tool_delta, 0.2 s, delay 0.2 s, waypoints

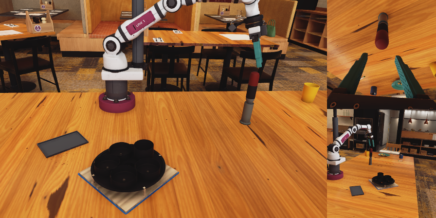R 387 246 958, 30 95 -11, 37 -1 93, 60. Camera 519, 2 44 90, 100 -4 0

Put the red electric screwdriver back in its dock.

done
